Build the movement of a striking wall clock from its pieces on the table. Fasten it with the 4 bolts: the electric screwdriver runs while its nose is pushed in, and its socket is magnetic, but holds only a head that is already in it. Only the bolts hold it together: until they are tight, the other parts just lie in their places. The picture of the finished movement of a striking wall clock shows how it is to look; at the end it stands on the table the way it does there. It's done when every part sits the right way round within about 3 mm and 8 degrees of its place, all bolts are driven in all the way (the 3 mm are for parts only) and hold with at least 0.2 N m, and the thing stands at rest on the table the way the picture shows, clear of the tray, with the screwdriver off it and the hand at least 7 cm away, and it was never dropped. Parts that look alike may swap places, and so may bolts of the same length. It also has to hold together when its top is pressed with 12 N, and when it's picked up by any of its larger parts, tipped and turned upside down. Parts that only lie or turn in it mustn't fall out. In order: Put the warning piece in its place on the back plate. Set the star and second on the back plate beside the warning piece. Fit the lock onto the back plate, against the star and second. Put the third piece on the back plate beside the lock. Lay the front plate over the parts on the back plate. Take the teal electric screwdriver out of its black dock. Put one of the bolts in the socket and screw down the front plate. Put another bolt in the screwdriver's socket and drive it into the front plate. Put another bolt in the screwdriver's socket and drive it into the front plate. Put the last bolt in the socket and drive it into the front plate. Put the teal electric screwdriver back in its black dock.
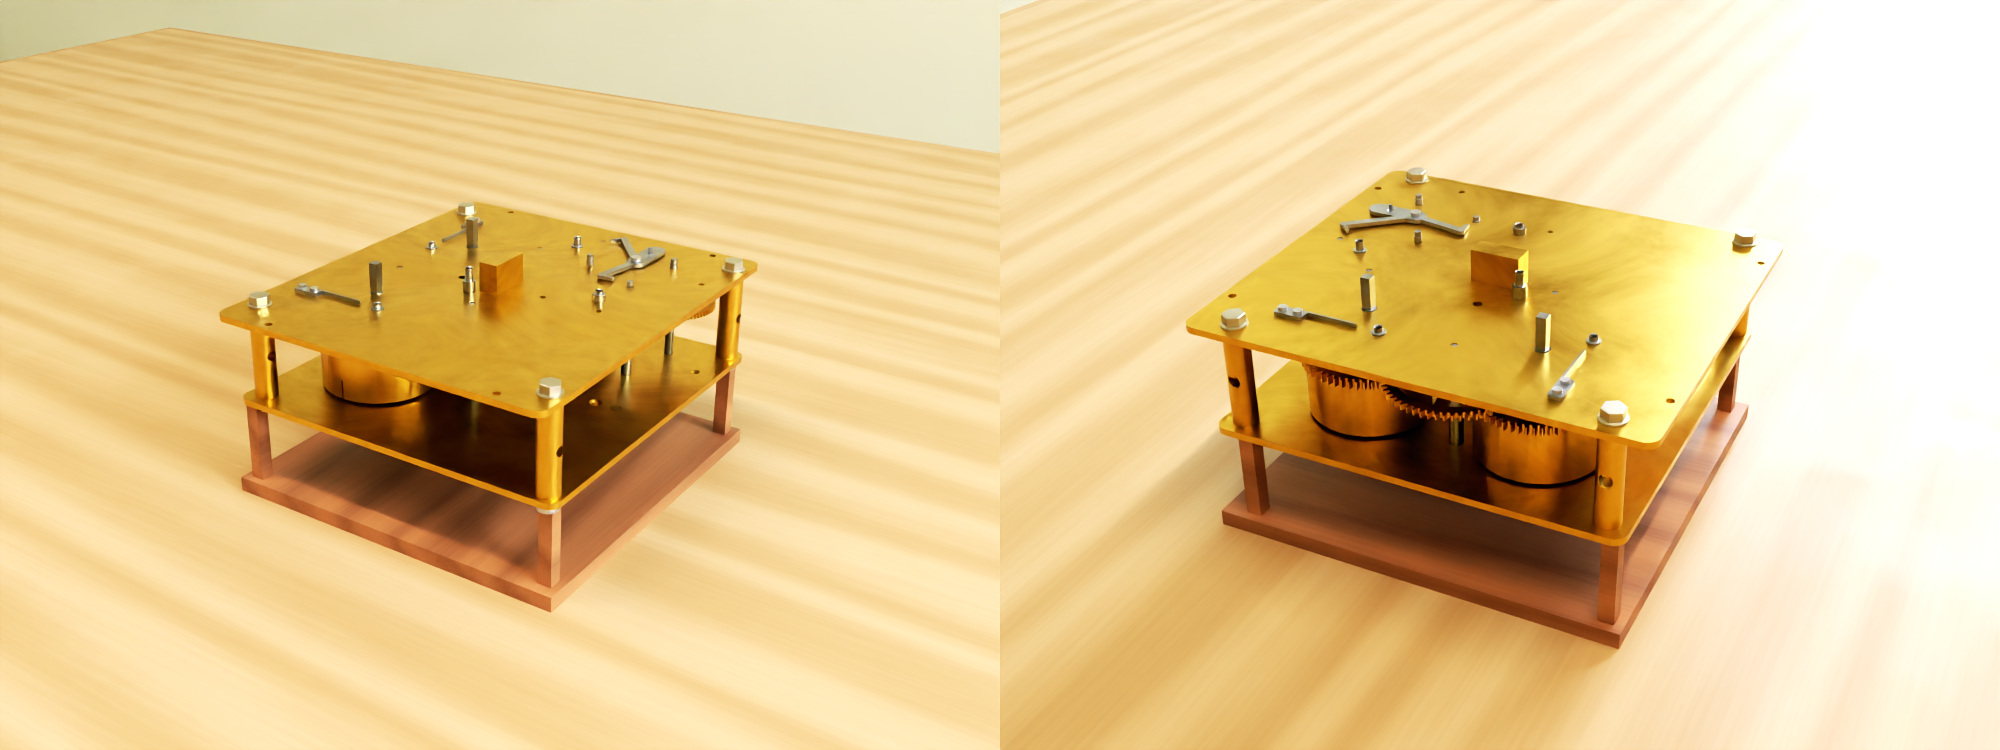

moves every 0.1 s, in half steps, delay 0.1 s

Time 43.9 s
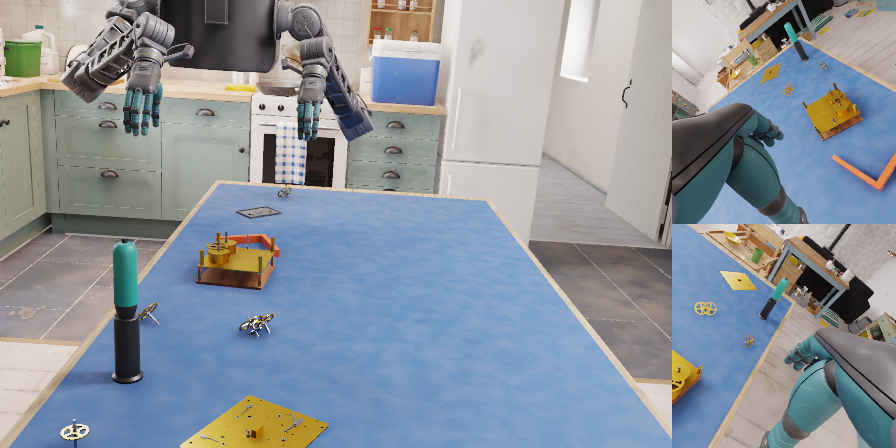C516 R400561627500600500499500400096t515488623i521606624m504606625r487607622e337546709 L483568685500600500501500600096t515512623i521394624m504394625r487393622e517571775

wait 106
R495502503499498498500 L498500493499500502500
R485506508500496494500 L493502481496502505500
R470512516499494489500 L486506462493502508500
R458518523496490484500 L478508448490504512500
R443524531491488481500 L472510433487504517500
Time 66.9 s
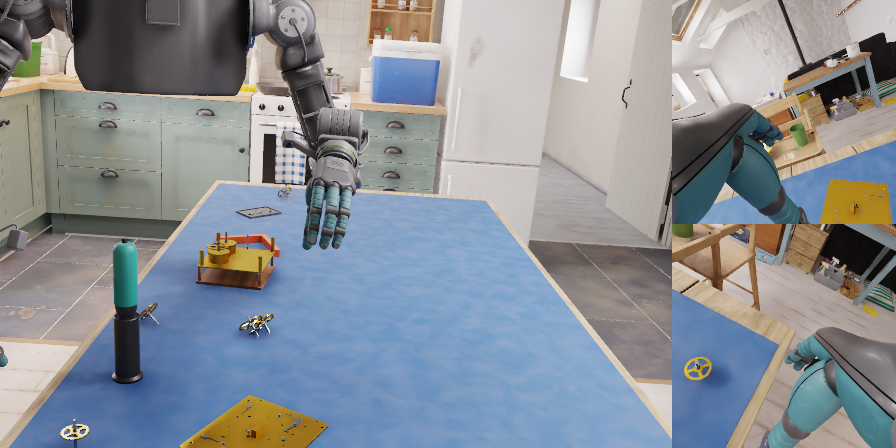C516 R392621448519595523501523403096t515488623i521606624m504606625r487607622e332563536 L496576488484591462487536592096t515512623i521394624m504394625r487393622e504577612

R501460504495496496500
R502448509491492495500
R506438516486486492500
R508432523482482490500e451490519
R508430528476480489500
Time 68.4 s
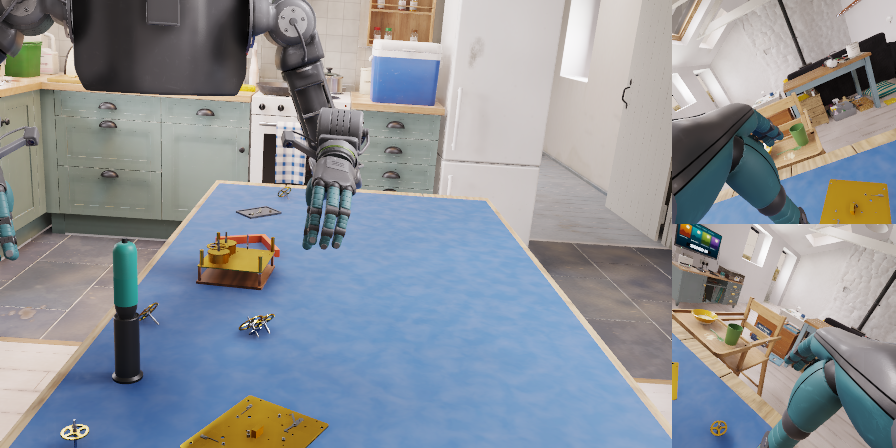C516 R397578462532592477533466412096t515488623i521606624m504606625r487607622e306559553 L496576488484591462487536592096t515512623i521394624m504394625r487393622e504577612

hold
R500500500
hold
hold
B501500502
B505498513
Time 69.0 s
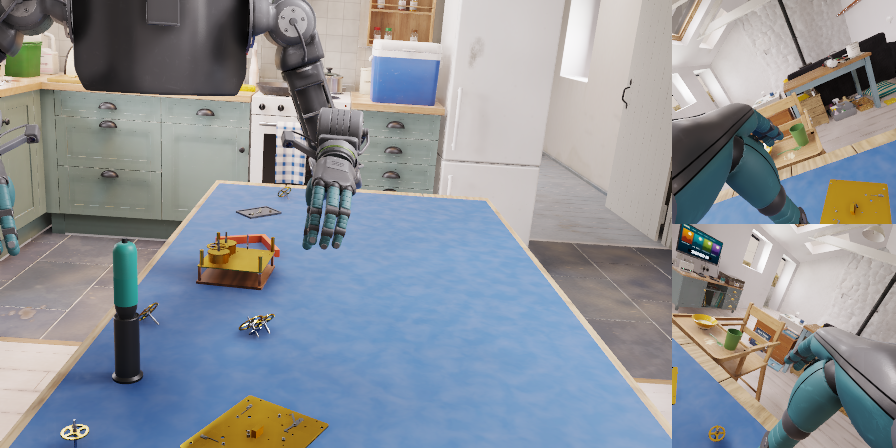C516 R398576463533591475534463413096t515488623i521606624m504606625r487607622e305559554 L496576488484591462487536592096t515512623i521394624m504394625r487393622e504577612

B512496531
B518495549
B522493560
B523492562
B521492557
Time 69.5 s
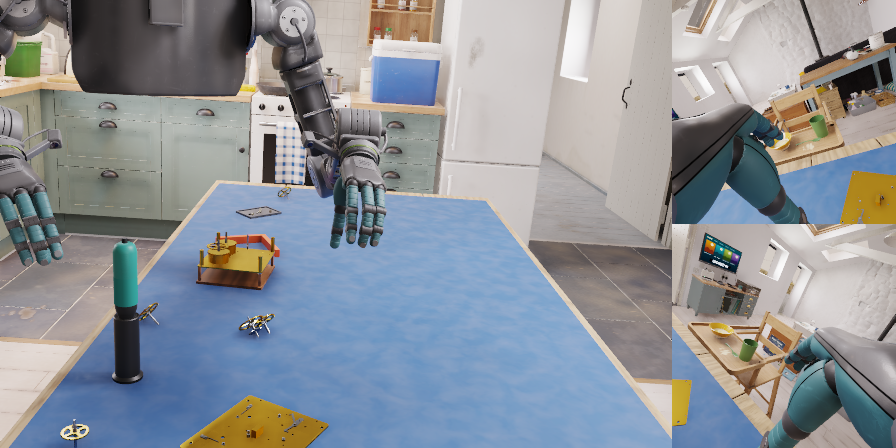C516 R416576455536591479545463418096t515488623i521606624m504606625r487607622e313559534 L511576493489591460475536590096t515512623i521394624m504394625r487393622e502577617

B516492545
B509495527
hold
hold
hold
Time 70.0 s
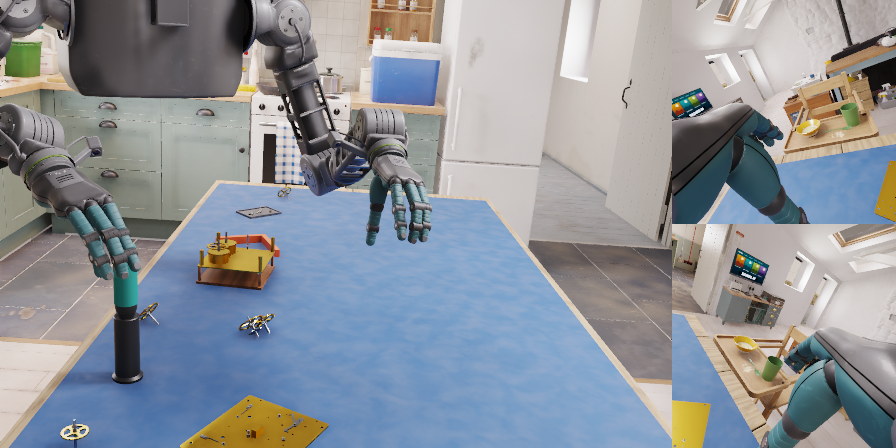C516 R436576449538591484555464425096t515488623i521606624m504606625r487607622e323559513 L525576499495591459463536586096t515512623i521394624m504394625r487393622e500577621

hold
hold
hold
hold
hold
hold
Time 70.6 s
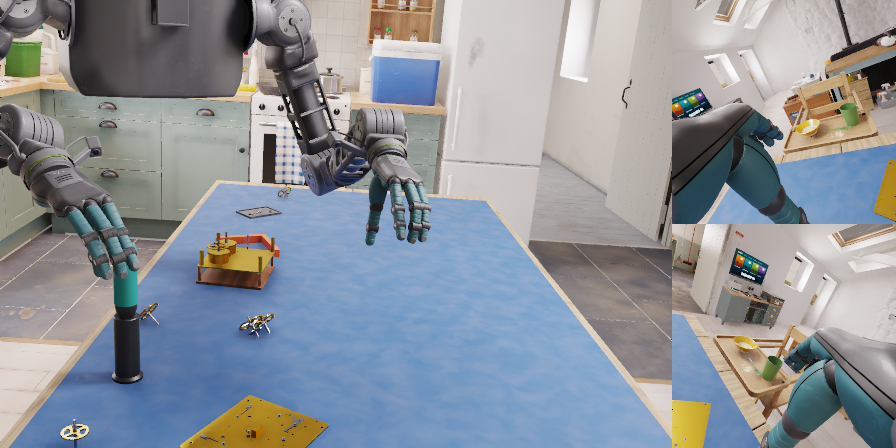C516 R436576449538591484555464425096t515488623i521606624m504606625r487607622e323559514 L524576499494591459463536586096t515512623i521394624m504394625r487393622e500577621

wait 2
Rm500499500
Ri498500500m500485500r500492501
Ri496500500m500453485r500462496
Ri495500500m501445465r502437471
Rm502457453r502446450
Ri498500500m502482464r503472453
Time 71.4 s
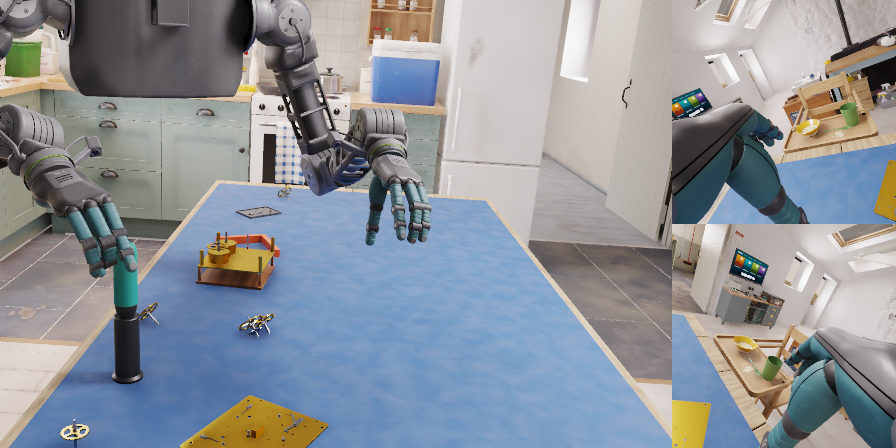C516 R436576449538591484555464425074t515488623i516605624m505549593r489545595e323559514 L524576499494591459463536586096t515512623i521394624m504394625r487393622e500577621

Rr501495472
Rm501499494r500500491
Rr500500496
Rt500504501i500496501r500500498
Rt500512501i500489501
Rt500512501i500488501
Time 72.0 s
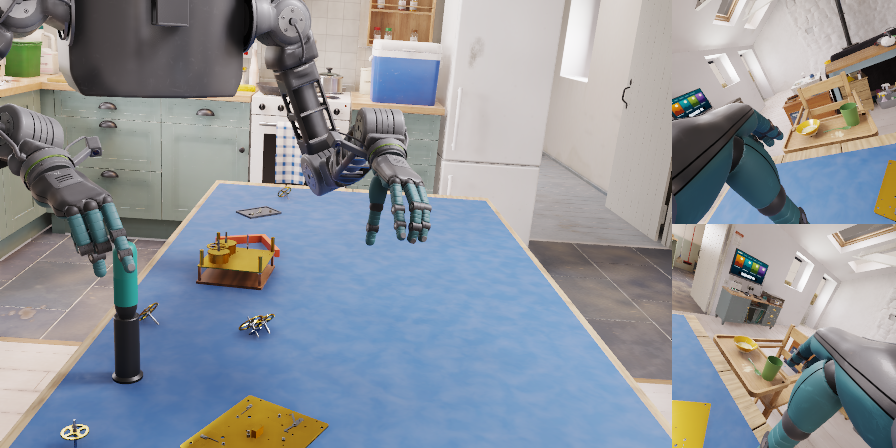C516 R436576449538591484555464425068t515490624i516603625m507544574r490540567e323559514 L524576499494591459463536586096t515512623i521394624m504394625r487393622e500577621

Rt500512499i500486495
Rt500510494i500487488
Rt500512486i500487483
Rt501511484i501490487
Rt500509488i500497494
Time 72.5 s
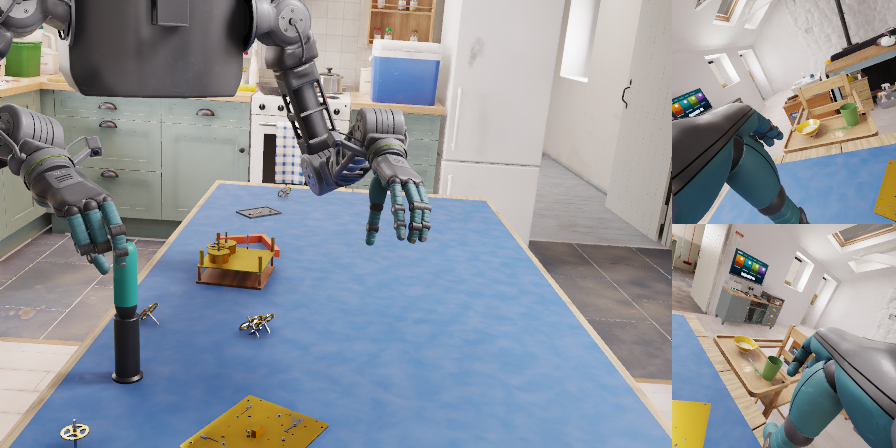C516 R436576449538591484555464425035t516511615i516579611m507544574r490540566e323559514 L524576499494591459463536586096t515512623i521394624m504394625r487393622e500577621

Rt500505494i500498499
Rt500504498i500498499m500500499r500500499
Rt500501499i500499500m499500500r500500499
Rr500501500
Rr500500501
hold
Rm501500500
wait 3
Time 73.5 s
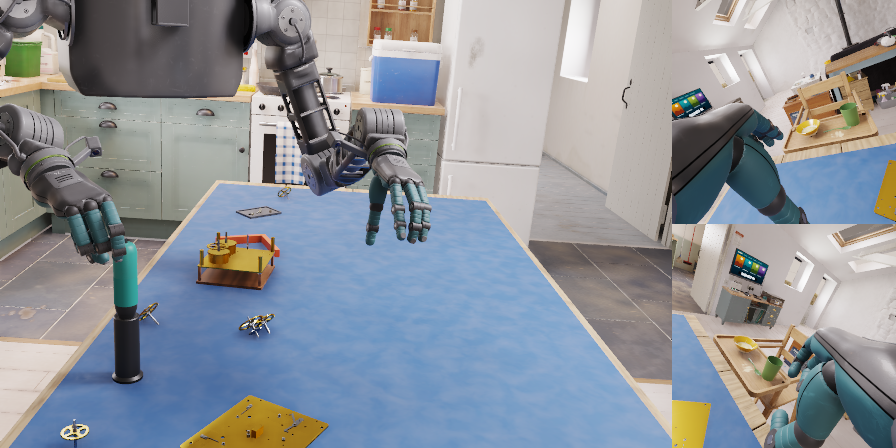C516 R436576449538591484555464425027t516518606i516576608m507544574r490540567e323559514 L524576499494591459463536586096t515512623i521394624m504394625r487393622e500577621

R498506499502500501500
R496516499503500503500
R492534498507502506500
R486550498509502511500
R482568497512502514500
R477580493514504517500
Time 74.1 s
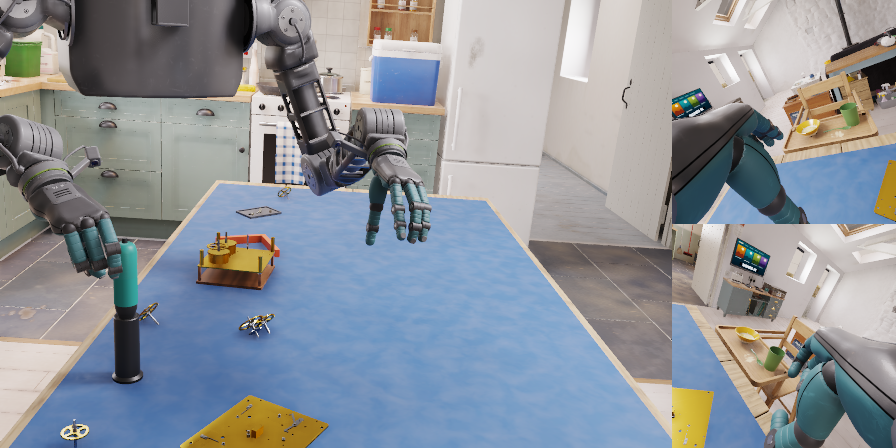C516 R434583449534593488556469423027t516518606i516576608m507544574r490540567e323559514 L524576499494591459463536586096t515512623i521394624m504394625r487393622e500577621

R477588493513506519500
R476590495511508520500
R476590495510508522500
R478588498508510523500
R480580496506510523500
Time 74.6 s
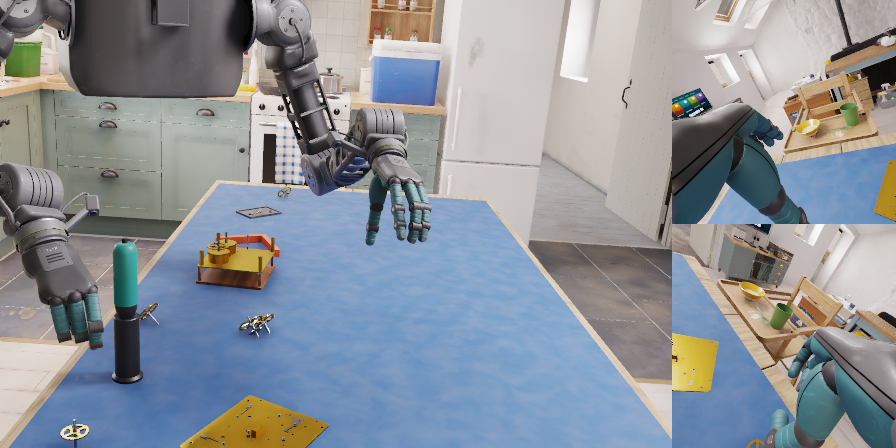C516 R427606448517598497555488417027t516518606i516576608m507544574r490540567e326562515 L524576499494591459463536586096t515512623i521394624m504394625r487393622e500577621

R484572497504510520500
R487554496502508515500
R490536499501504511500
R493520502500502506500
R498508501
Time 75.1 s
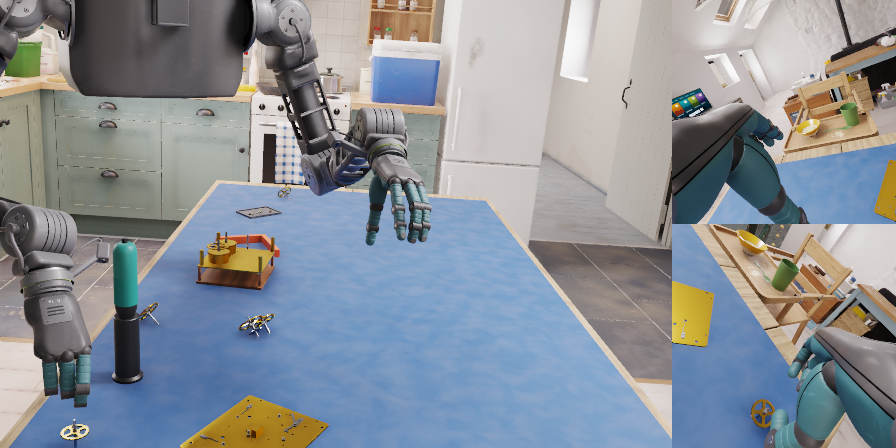C516 R422623447501600500550499413027t516518606i516576608m507544574r490540567e332566516 L524576499495591459463536586096t515512623i521394624m504394625r487393622e500577621

hold
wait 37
R500502500
R500506500
R500512500
R500520500499500502500
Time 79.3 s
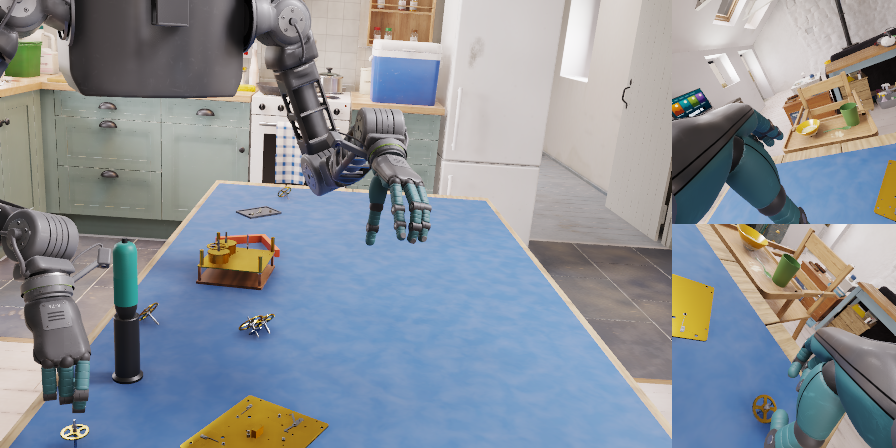C516 R422624448500600500550500413027t516518606i516576608m507544574r490540567e332566516 L524576499494591459463536586096t515512623i521394624m504394625r487393622e500577621

R501526498
R501530498
R500532500
R500530500501498502500
R500524500
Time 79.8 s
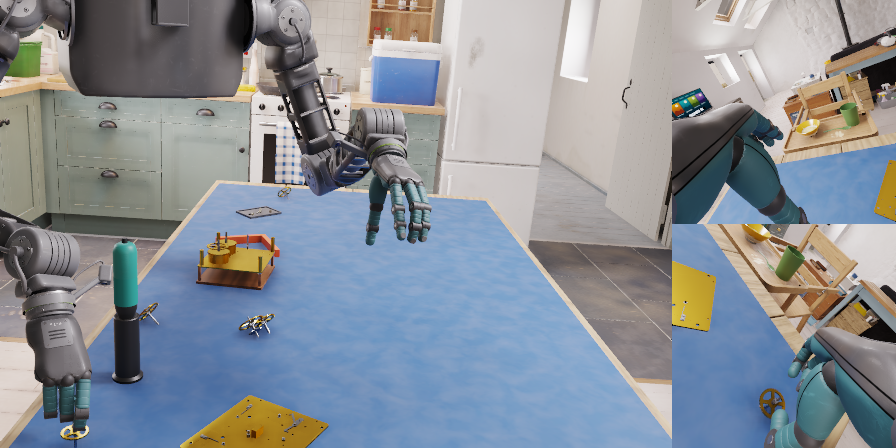C516 R422631447500600500550500413027t516518606i516576608m507544574r490540567e334568517 L524576499494591459463536586096t515512623i521394624m504394625r487393622e500577621

R500518500500500500500
R499516502
R498514501
R500510500
R500508500
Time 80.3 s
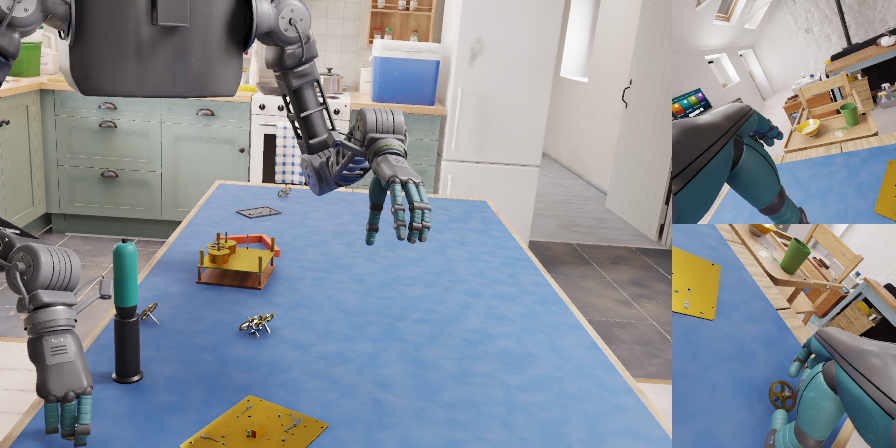C516 R422636447499600500550501413027t516518606i516576608m507544574r490540567e336569518 L524576499494591459463536586096t515512623i521394624m504394625r487393622e500577621

hold
R501502498
hold
R500500500
hold
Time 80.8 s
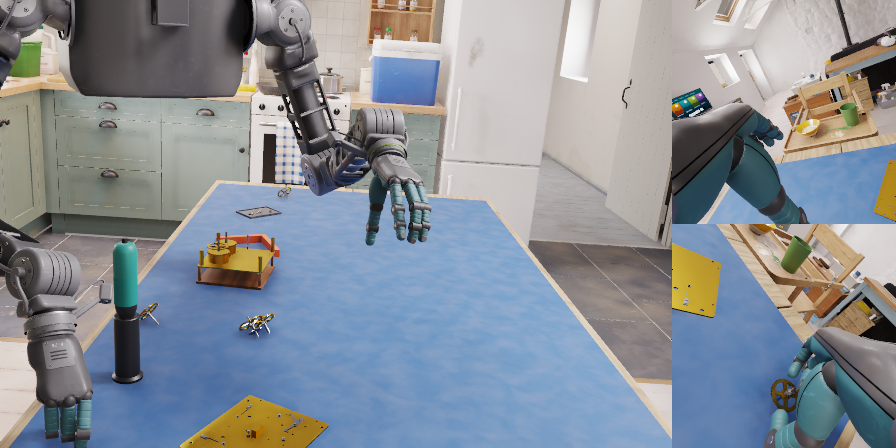C516 R422637447499600500550501413027t516518606i516576608m507544574r490540567e336569518 L524576499494591459463536586096t515512623i521394624m504394625r487393622e500577621

hold
Rt501504500i501495500
hold
Ri501495500
Rt500502500i500495500
Rt500502500i500495500
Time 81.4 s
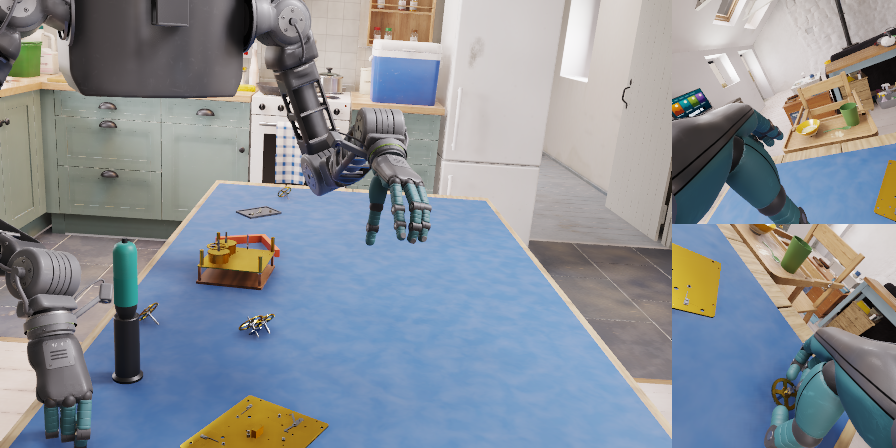C516 R422637447499600500550501413020t517522606i517570608m507544574r490540567e336569518 L524576499494591459463536586096t515512623i521394624m504394625r487393622e500577621

Rt500499500i500499500
Ri500499499m500500499r500500499
Rt500502499i501497498m500500497r500500497
hold
Rt500504499i500496499m500500497r500500497
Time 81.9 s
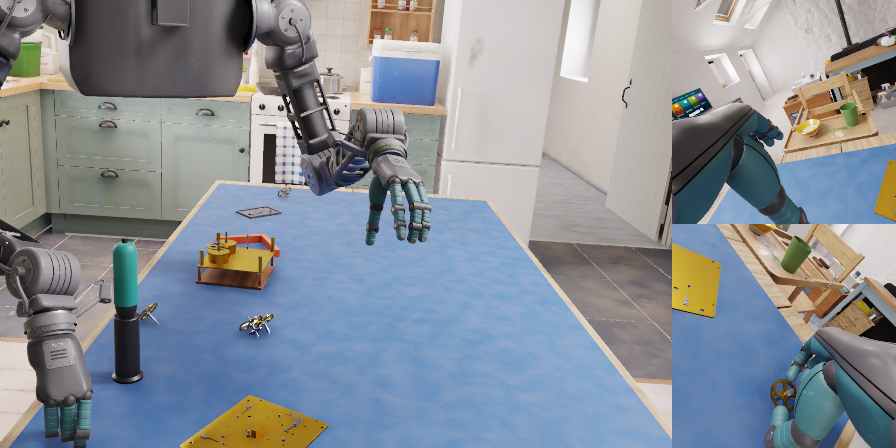C516 R422637447499600500550501413019t517522606i517568607m507544572r490540565e336569518 L524576499494591459463536586096t515512623i521394624m504394625r487393622e500577621

Rm500500497r500500497
Ri500496500m500500497
Rm500500497r500501498
Rr500501498
hold
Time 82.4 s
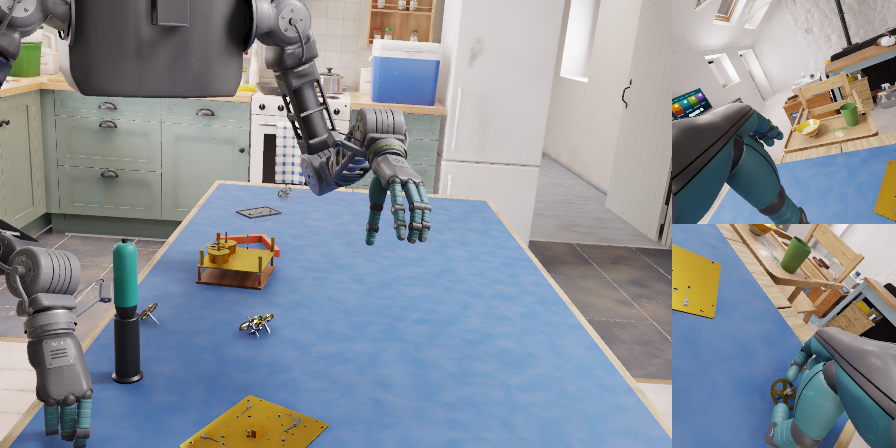C516 R422637447499600500550501413017t517524606i517568608m507544568r490541561e336569518 L524576499494591459463536586096t515512623i521394624m504394625r487393622e500577621

R499500502i501495498r500501499
R499498502m500500499
R500492500r500501499
R501484498m500500499
R501474498m500500499r500500499e490490491
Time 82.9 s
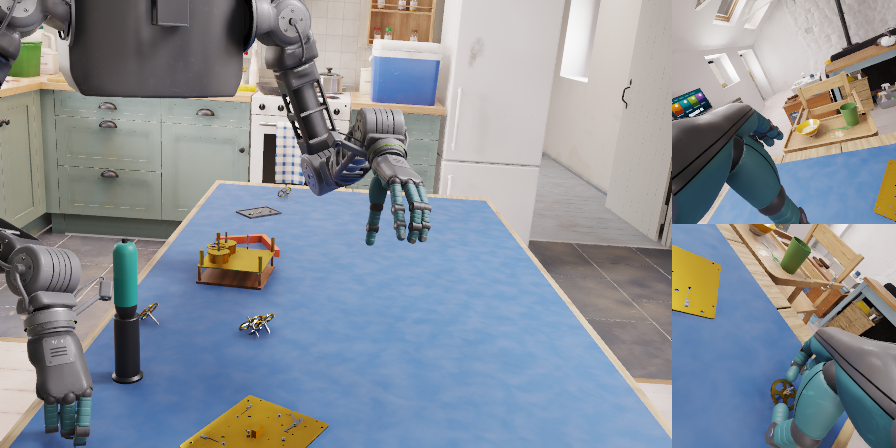C516 R422636448499600500550501413017t517524606i517568608m507544567r490542559e336569518 L524576499494591459463536586096t515512623i521394624m504394625r487393622e500577621

R500468500r500500499
R500464500m500500499
R500464500
R500468500
R500476500m500501499r500500499
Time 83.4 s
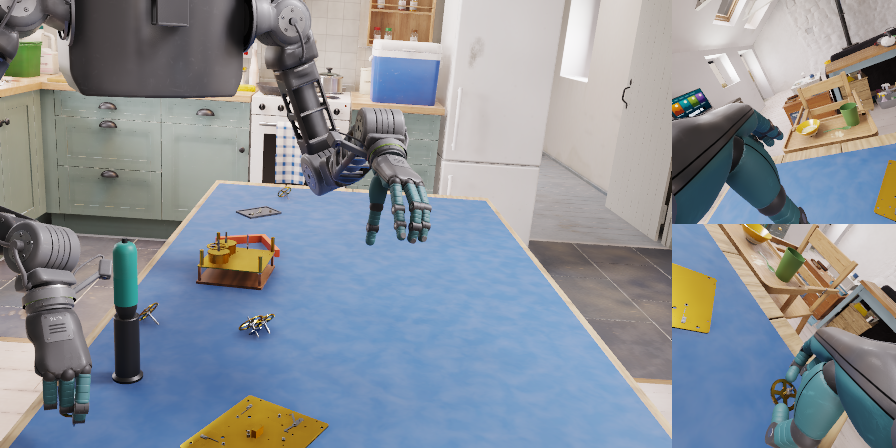C516 R422627447499600500550501413017t517524606i517568608m507544565r490542558e333566516 L524576499494591459463536586096t515512623i521394624m504394625r487393622e500577621

R500488500
hold
hold
R500500500
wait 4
R500492500
R500482500
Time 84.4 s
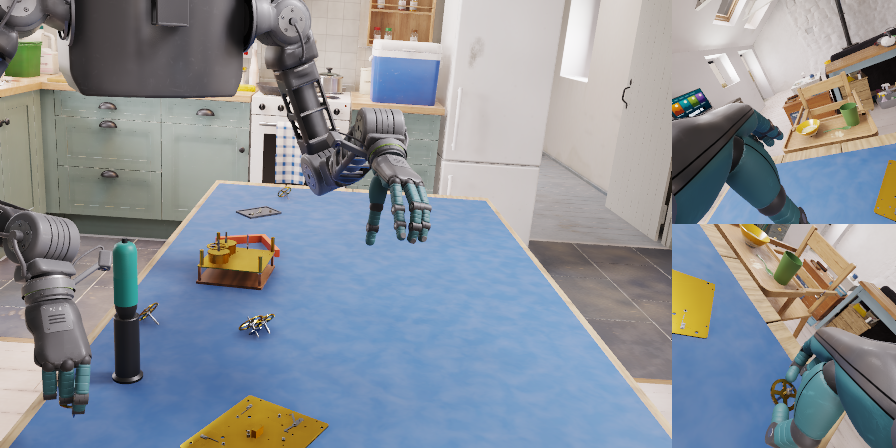C516 R422625447499600500550501413018t517524606i517568608m507545565r490542557e333566516 L524576499494591459463536586096t515512623i521394624m504394625r487393622e500577621

R500464500
R500450500
R502434501
R502424501
R502426501
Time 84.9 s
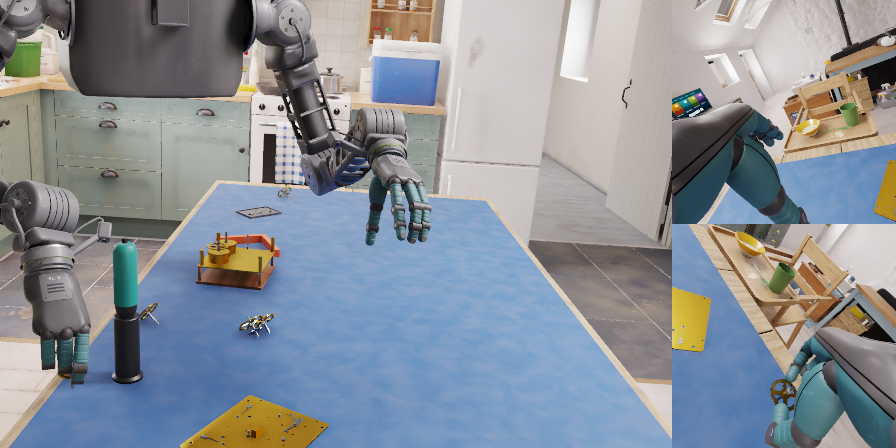C516 R422612448499600500550501413018t517524606i517568608m507545565r490542557e331564514 L524576499494591459463536586096t515512623i521394624m504394625r487393622e500577621

R500438500
R498456499
R498470499
R500484500
hold
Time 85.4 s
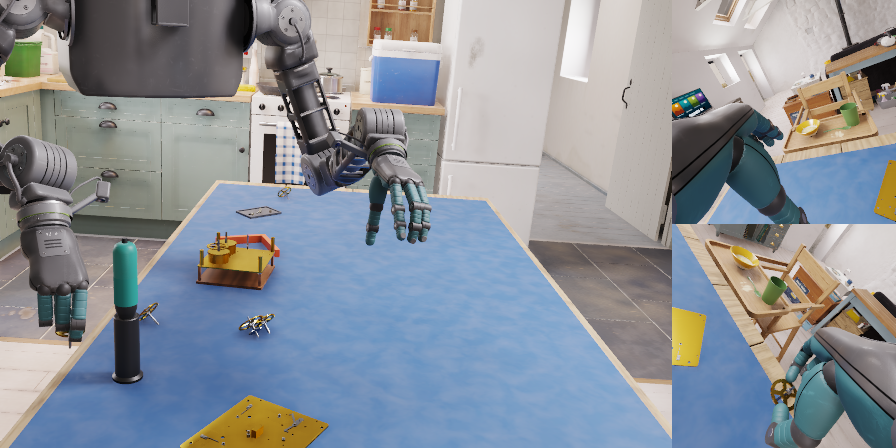C516 R422600448499600500550501413018t517524606i517568608m507545565r490542557e329561511 L524576499494591459463536586096t515512623i521394624m504394625r487393622e500577621

hold
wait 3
B500500503
B501499508
B502499514
B502499520
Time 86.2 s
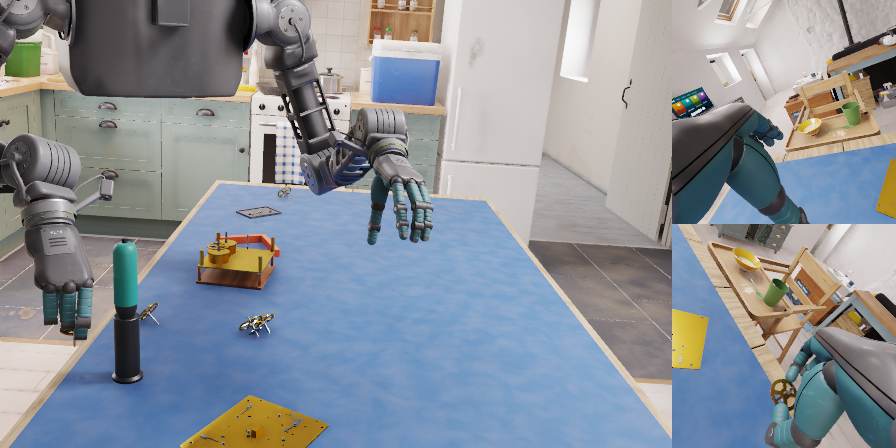C516 R424599448499600500551501414018t517524606i517568608m507545565r490542557e330561510 L526576501495591459462536585096t515512623i521394624m504394625r487393622e499577622

B503498527
B504497533
B505497538
B505497544
B505496550
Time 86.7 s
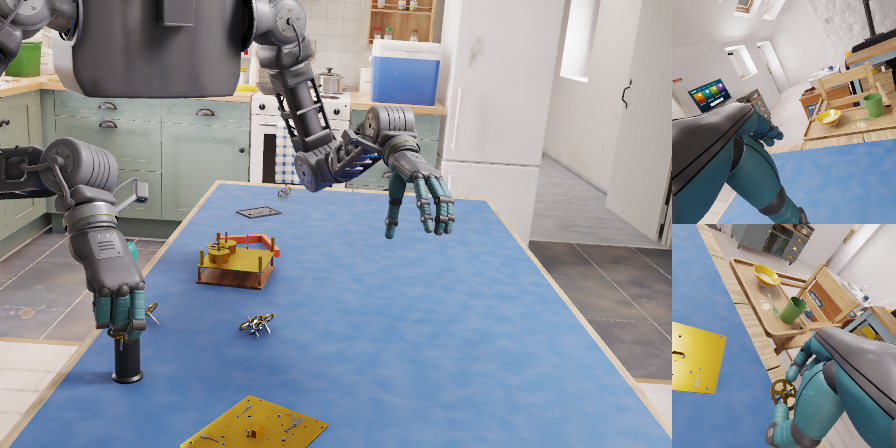C516 R441599447499600500561501421018t517524606i517568608m507545565r490542557e340561499 L535576512500591459453536580096t515512623i521394624m504394625r487393622e496577628

B506495555
B507494559
B508492564
B508491568
B509490572
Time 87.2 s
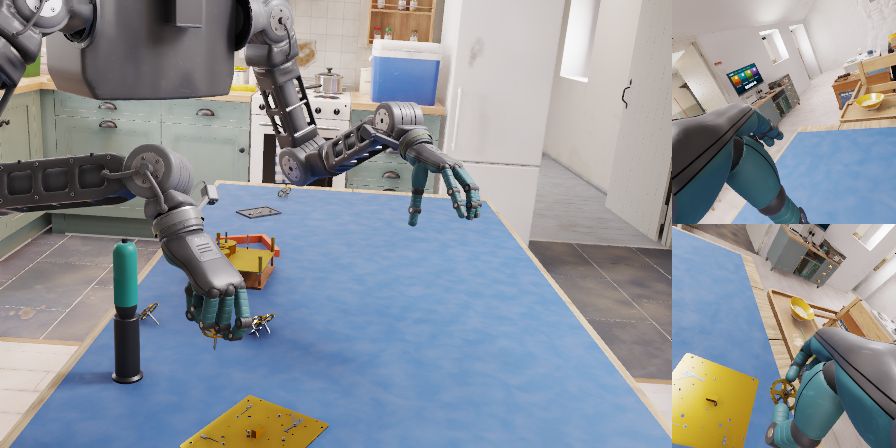C516 R471599452499600500576501435018t517524606i517568608m507545565r490542557e360561482 L549576536509591460437536568096t515512623i521394624m504394625r487393622e487577641

B509490575
B509488579
B508487581
B508486584
B507485585
